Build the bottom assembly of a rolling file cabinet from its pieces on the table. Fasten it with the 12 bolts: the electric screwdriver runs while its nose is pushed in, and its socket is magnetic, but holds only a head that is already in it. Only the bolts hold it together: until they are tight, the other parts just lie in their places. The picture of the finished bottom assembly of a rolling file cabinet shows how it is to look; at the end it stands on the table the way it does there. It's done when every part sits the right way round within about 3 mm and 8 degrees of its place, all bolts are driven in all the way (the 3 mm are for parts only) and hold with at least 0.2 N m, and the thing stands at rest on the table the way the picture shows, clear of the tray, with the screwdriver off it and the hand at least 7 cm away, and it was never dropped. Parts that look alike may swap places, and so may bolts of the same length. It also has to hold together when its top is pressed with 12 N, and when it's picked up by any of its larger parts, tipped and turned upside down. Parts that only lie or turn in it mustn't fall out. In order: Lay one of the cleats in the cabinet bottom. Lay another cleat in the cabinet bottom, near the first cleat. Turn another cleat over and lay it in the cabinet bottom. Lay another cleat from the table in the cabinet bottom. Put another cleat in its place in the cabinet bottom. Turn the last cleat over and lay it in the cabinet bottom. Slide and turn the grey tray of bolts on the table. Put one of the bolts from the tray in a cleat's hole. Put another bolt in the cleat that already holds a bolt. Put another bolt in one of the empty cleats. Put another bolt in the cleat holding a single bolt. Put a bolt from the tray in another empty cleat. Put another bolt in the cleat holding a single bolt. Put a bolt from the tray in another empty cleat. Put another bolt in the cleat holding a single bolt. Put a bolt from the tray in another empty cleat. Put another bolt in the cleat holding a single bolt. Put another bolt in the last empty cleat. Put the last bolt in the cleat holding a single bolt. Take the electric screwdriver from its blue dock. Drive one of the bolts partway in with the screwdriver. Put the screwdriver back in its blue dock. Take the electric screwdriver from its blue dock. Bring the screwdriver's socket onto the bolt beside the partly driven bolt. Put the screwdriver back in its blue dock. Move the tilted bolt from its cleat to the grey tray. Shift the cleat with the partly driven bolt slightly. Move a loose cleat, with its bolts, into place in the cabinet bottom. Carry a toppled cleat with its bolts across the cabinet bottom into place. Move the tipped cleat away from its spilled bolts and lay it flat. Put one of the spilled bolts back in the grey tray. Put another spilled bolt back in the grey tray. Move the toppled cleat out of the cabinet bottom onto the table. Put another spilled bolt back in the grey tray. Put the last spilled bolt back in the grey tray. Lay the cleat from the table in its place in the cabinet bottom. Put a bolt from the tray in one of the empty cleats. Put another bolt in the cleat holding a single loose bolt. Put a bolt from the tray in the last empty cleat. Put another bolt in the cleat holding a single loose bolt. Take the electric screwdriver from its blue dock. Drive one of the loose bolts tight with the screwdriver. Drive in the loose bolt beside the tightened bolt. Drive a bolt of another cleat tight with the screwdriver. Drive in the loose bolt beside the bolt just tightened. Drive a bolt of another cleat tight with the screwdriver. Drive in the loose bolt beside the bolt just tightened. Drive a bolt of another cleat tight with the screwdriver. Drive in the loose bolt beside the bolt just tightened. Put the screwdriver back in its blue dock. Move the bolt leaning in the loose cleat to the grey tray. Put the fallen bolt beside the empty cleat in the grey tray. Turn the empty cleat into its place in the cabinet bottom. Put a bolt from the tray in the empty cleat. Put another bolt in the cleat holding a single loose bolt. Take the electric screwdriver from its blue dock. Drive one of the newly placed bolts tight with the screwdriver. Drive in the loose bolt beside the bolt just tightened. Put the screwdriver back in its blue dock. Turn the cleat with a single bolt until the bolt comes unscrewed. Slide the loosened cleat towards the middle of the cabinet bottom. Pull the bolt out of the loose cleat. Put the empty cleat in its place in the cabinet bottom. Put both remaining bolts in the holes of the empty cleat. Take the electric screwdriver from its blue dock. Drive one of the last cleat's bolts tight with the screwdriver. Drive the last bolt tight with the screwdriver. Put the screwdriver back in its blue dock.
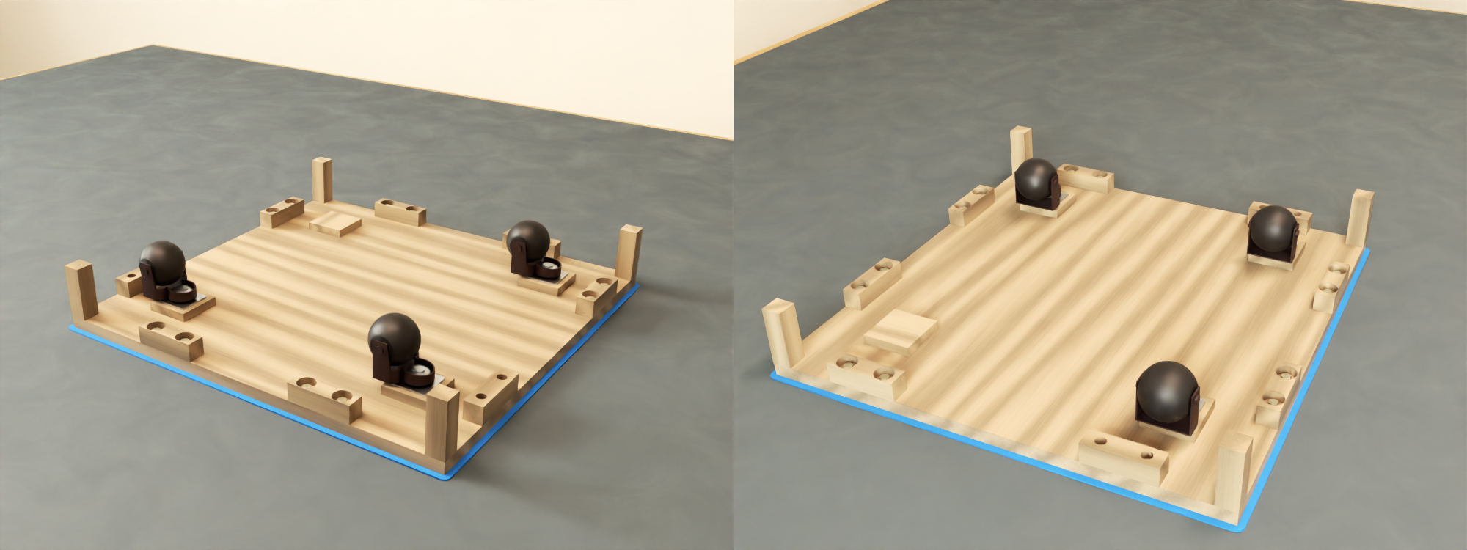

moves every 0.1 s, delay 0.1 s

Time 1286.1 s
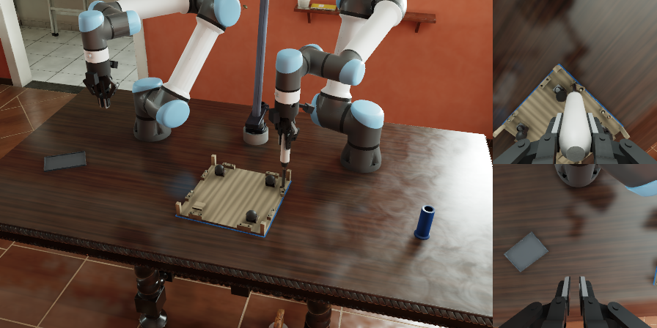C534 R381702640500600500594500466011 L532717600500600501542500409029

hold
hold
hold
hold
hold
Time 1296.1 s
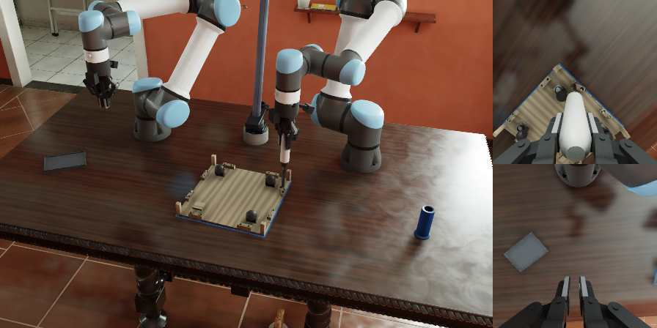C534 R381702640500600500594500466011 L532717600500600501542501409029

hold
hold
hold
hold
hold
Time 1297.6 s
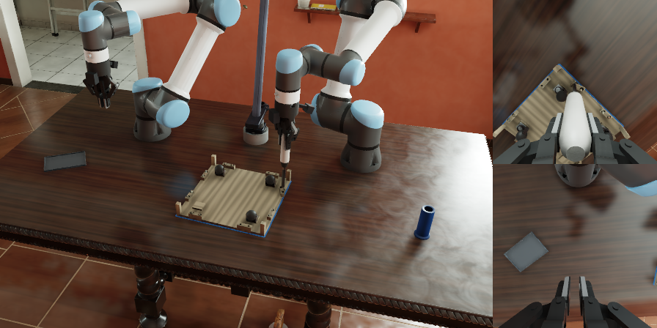C534 R381702640500600500594500466011 L532717600500600500542500409029

hold
hold
hold
hold
hold
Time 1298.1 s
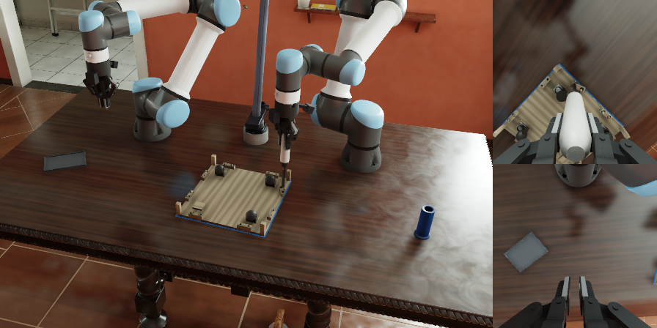C534 R381702640500600500594500466011 L532717600500600501542501409029

hold
hold
hold
hold
hold
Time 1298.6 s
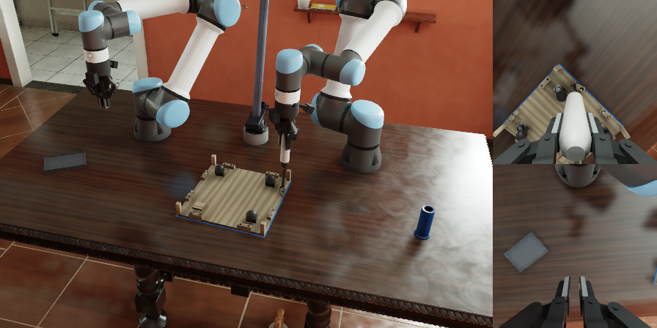C534 R381702640500600500594500466011 L532717600500600501542501409029

hold
hold
hold
hold
hold
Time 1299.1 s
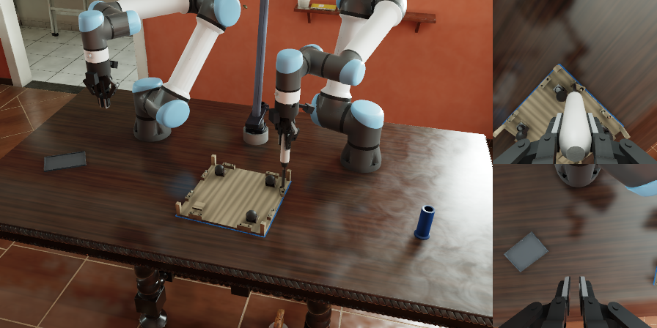C534 R381702640500600500594500466011 L532717600500600501542501409029

hold
hold
hold
hold
hold
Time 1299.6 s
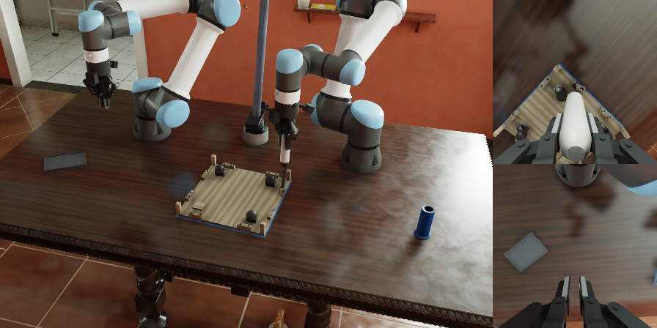C534 R381702640500600500594500466011 L532717600500600501542501409029

hold
hold
hold
hold
hold
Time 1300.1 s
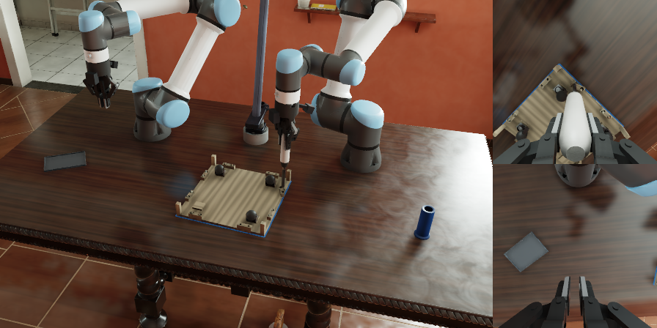C534 R381702640500600500594500466011 L532717600500600501542501409029

hold
hold
hold
hold
hold
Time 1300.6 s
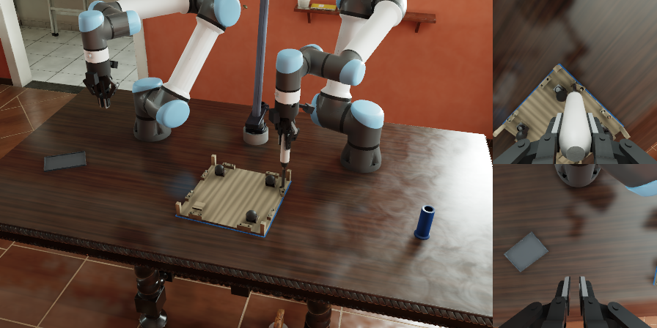C534 R381702640500600500594500466011 L532717600500600501542500409029

hold
hold
hold
hold
hold
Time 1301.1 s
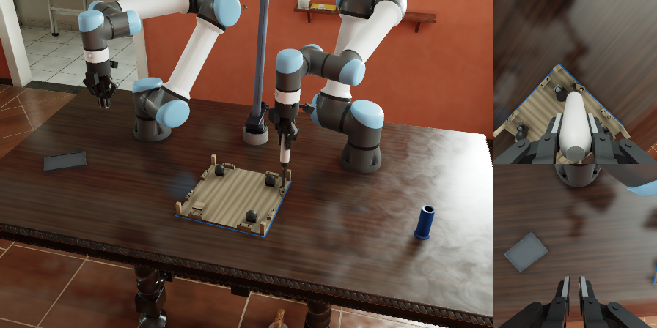C534 R381702640500600500594500466011 L532717600500600501542501409029

hold
hold
hold
hold
hold
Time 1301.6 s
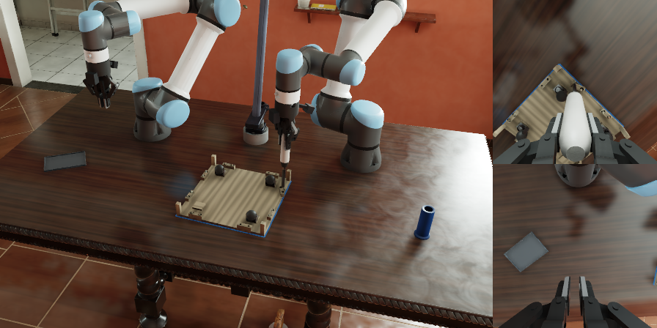C534 R381702640500600500594500466011 L532717600500600501542501409029

hold
hold
hold
hold
hold
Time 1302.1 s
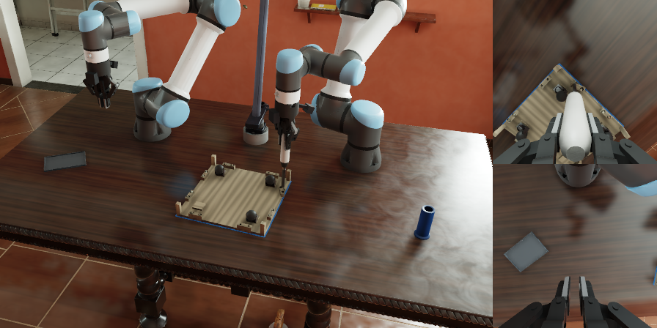C534 R381702640500600500594500466011 L532717600500600501542501409029

hold
hold
hold
hold
hold
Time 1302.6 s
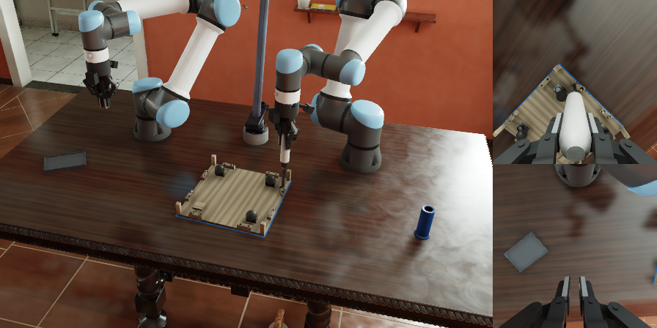C534 R381702640500600500594500466011 L532717600500600501542501409029

hold
hold
hold
hold
hold
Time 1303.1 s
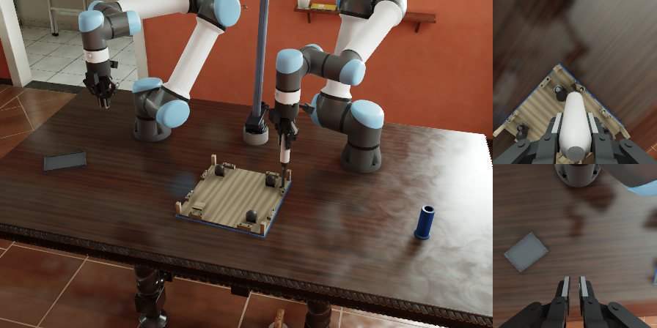C534 R381702640500600500594500466011 L532717600500600501542501409029

hold
hold
hold
hold
hold
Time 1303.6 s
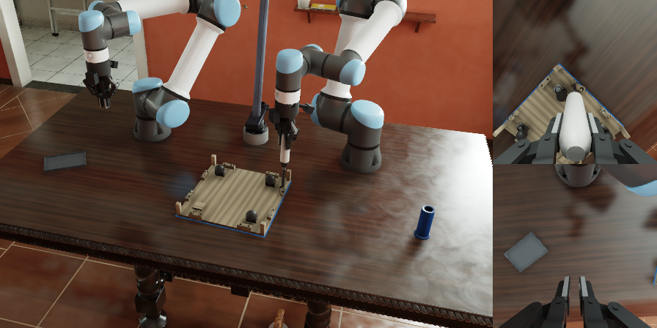C534 R381702640500600500594500466011 L532717600500600501542501409029

hold
hold
hold
hold
hold
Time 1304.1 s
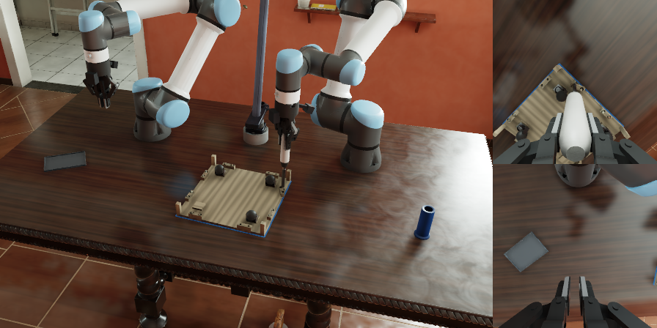C534 R381702640500600500594500466011 L532717600500600501542501409029

hold
hold
hold
hold
hold
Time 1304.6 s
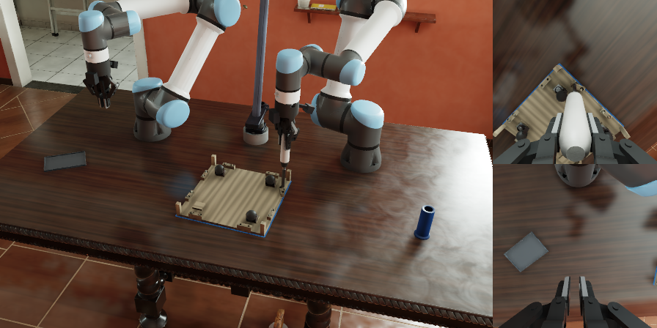C534 R381702640500600500594500466011 L532717600500600501542501409029

hold
hold
hold
hold
hold
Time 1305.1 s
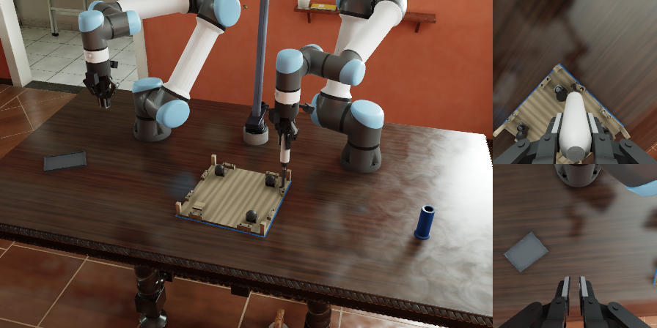C534 R381702640500600500594500466011 L532717600500600501542501409029

hold
hold
hold
hold
hold
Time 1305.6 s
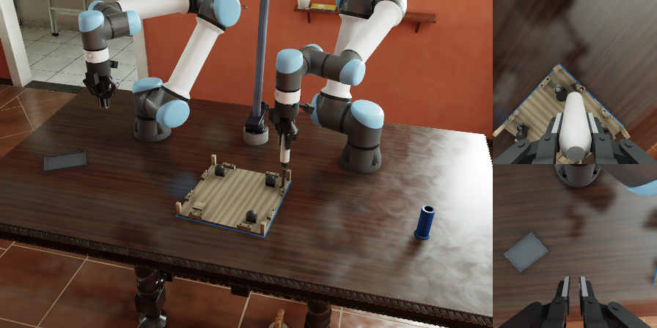C534 R381702640500600500594500466011 L532717600500600501542501409029

hold
hold
hold
hold
hold
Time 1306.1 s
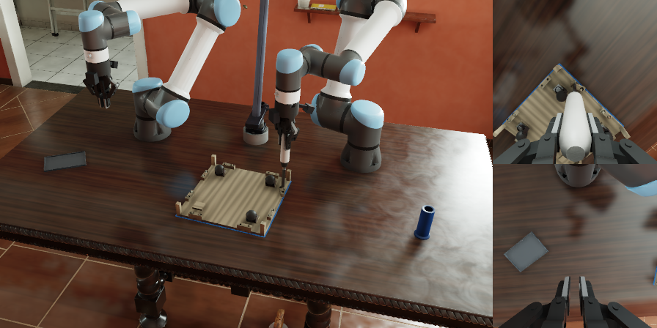C534 R381702640500600500594500466011 L532717600500600501542501409029

hold
hold
hold
hold
hold
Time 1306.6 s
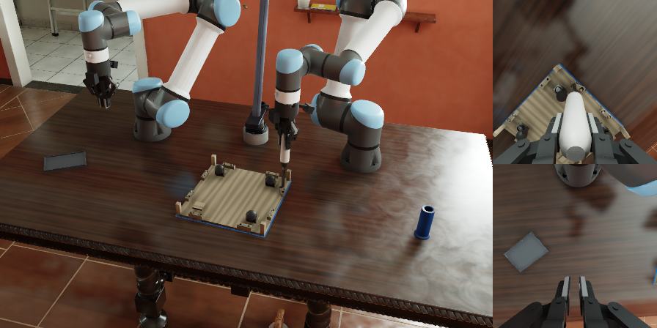C534 R381702640500600500594500466011 L532717600500600501542501409029

hold
hold
hold
hold
hold
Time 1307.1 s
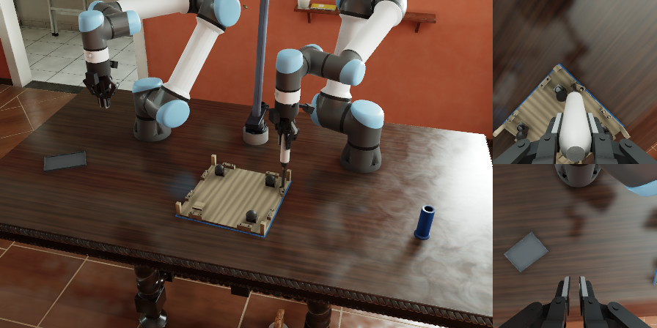C534 R381702640500600500594500466011 L532717600500600501542501409029

hold
hold
hold
hold
hold
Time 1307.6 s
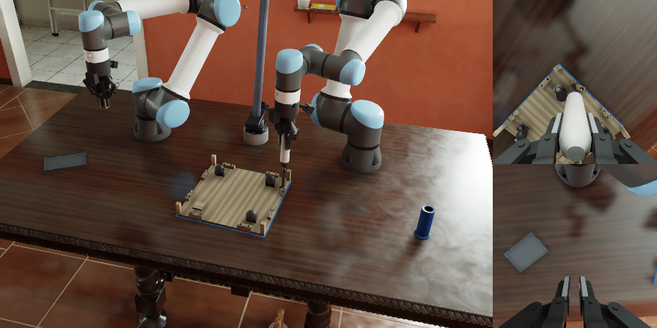C534 R381702640500600500594500466011 L532717600500600501542501409029

hold
hold
hold
hold
hold
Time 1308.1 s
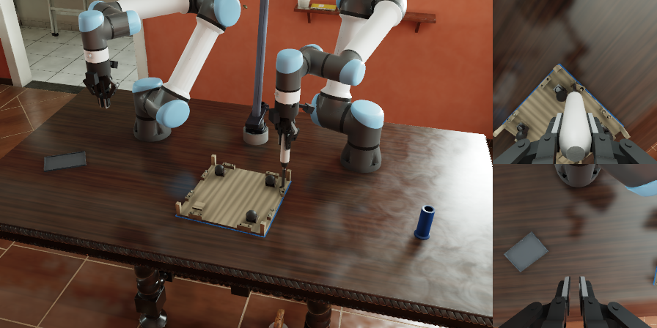C534 R381702640500600500594500466011 L532717600500600501542501409029

hold
hold
hold
hold
hold
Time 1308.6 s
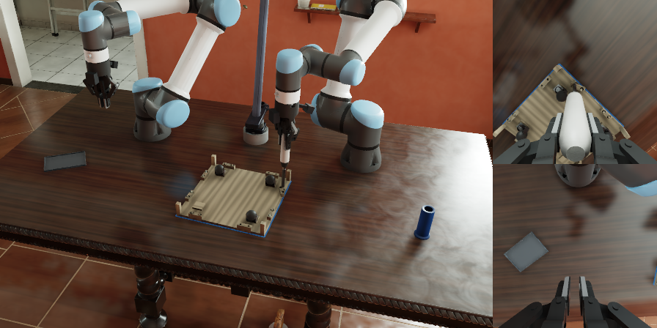C534 R381702640500600500594500466011 L532717600500600501542501409029

hold
hold
hold
hold
hold
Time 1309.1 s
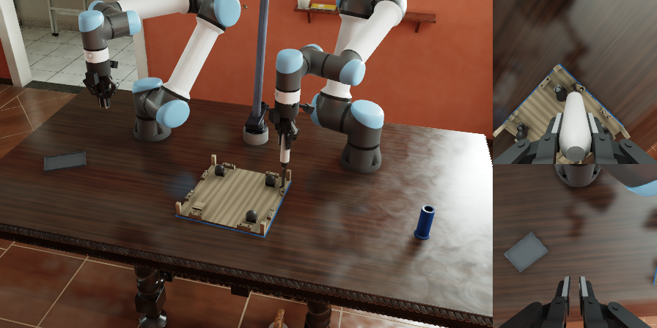C534 R381702640500600500594500466011 L532717600500600501542501409029

hold
hold
hold
hold
hold
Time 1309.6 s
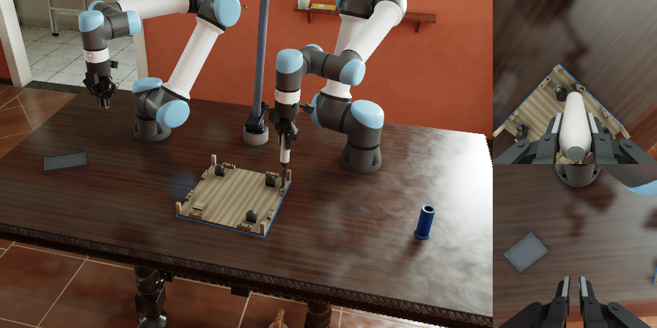C534 R381702640500600500594500466011 L532717600500600501542501409029

hold
hold
hold
hold
hold
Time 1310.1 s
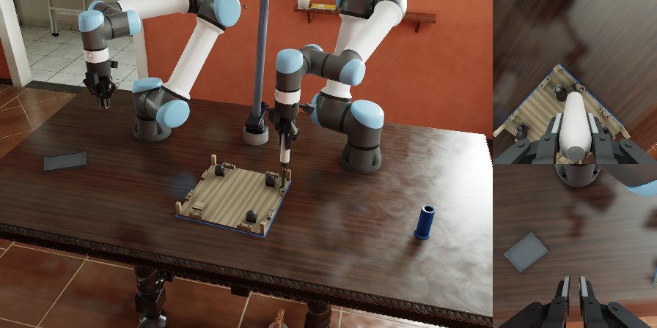C534 R381702640500600500594500466011 L532717600500600501542501409029

hold
hold
hold
hold
hold
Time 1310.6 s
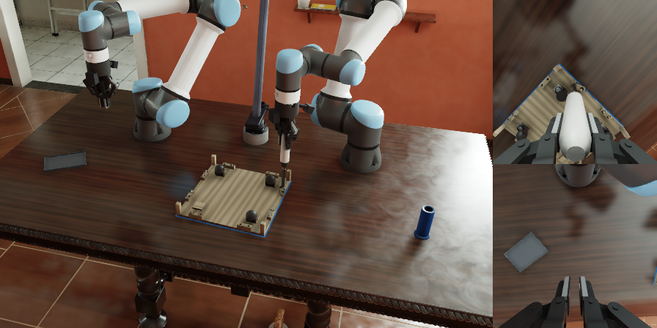C534 R381702640500600500594500466011 L532717600500600501542501409029

hold
hold
hold
hold
hold
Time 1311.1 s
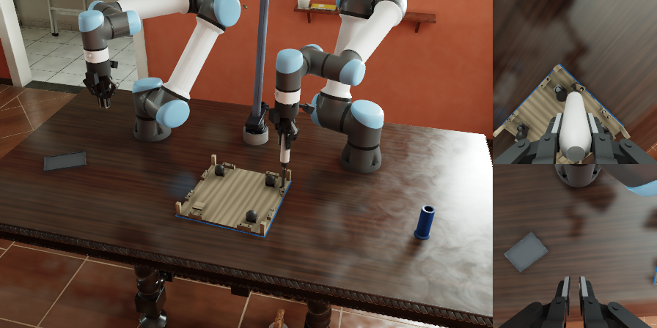C534 R381702640500600500594500466011 L532717600500600501542501409029

hold
hold
hold
hold
hold
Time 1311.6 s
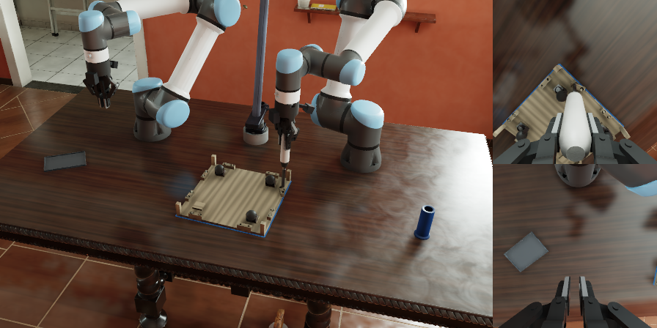C534 R381702640500600500594500466011 L532717600500600501542501409029

hold
hold
hold
hold
hold
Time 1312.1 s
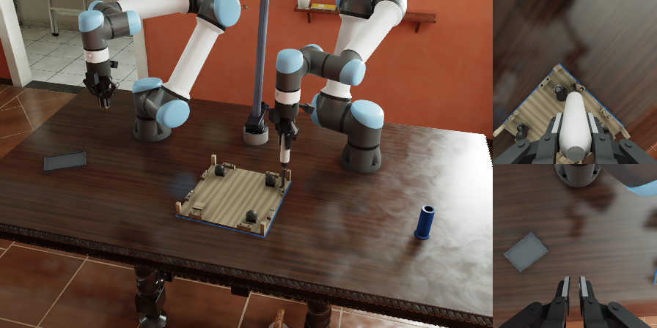C534 R381702640500600500594500466011 L532717600500600501542501409029

hold
hold
hold
hold
hold
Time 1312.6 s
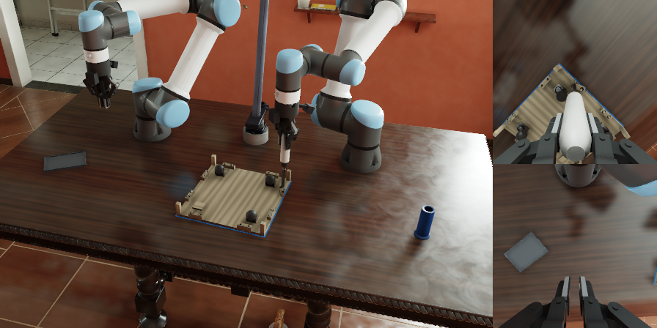C534 R381702640500600500594500466011 L532717600500600501542501409029

hold
hold
hold
hold
hold
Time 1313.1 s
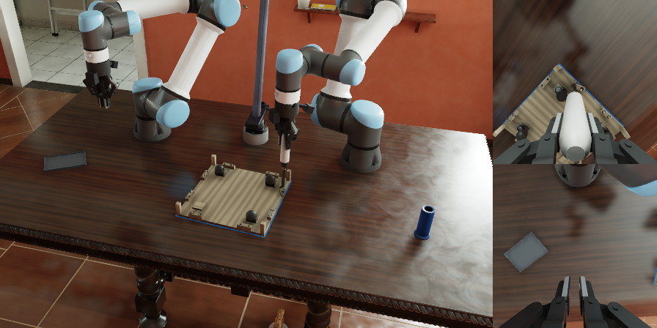C534 R381702640500600500594500466011 L532717600500600501542501409029

hold
hold
hold
hold
hold
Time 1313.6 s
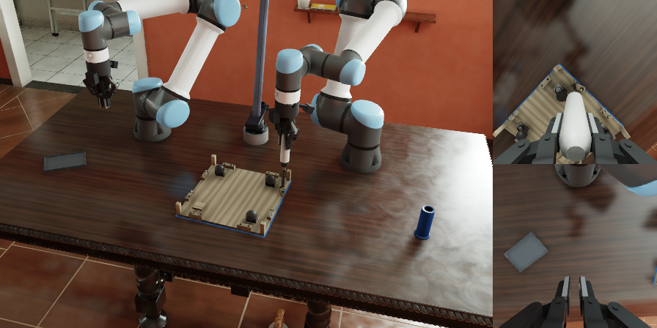C534 R381702640500600500594500466011 L532717600500600501542501409029

hold
hold
hold
hold
hold
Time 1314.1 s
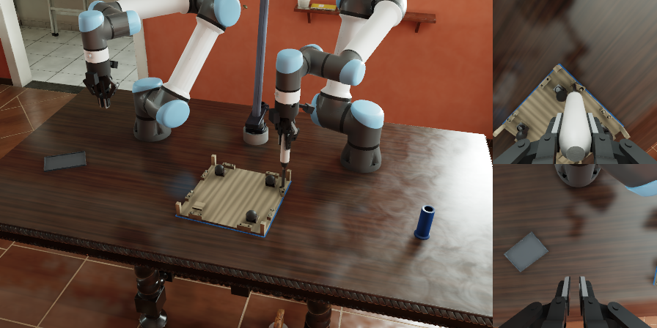C534 R381702640500600500594500466011 L532717600500600501542501409029

hold
hold
hold
hold
hold
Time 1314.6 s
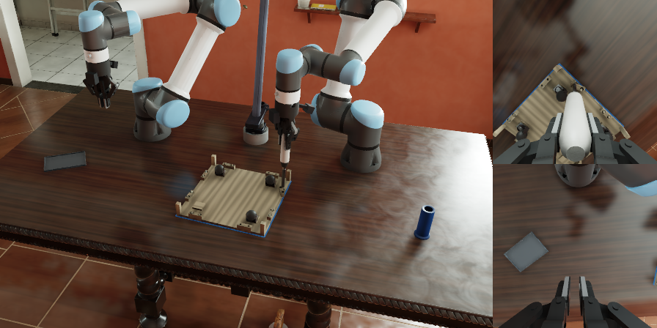C534 R381702640500600500594500466011 L532717600500600501542501409029

hold
hold
hold
hold
hold
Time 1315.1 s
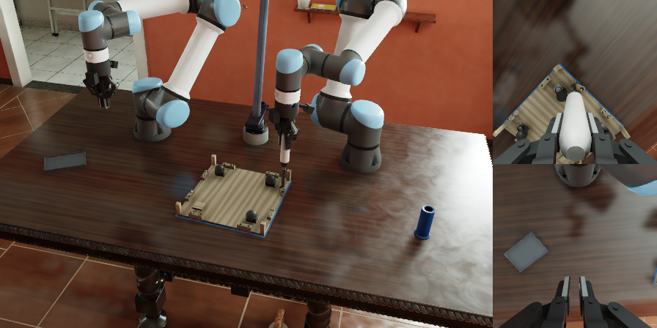C534 R381702640500600500594500466011 L532717600500600501542501409029

hold
hold
hold
hold
hold
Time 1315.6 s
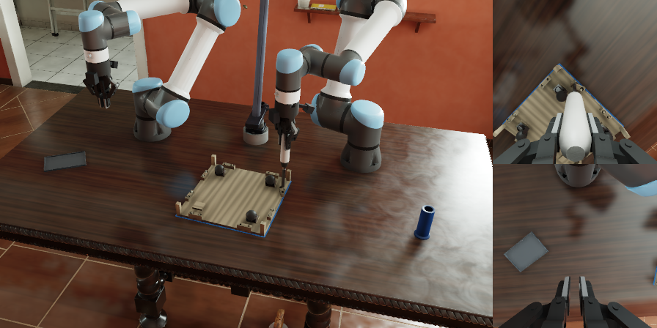C534 R381702640500600500594500466011 L532717600500600501542501409029

hold
hold
hold
hold
hold
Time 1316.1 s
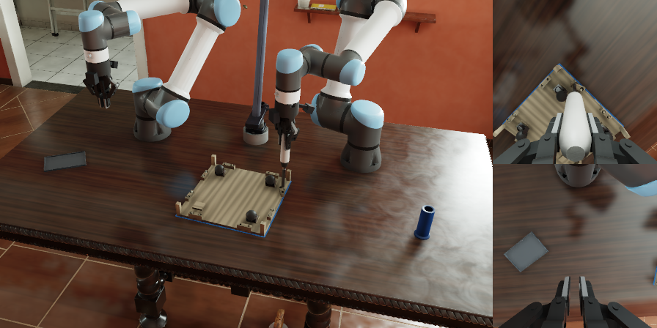C534 R381702640500600500594500466011 L532717600500600501542501409029

hold
hold
hold
hold
hold
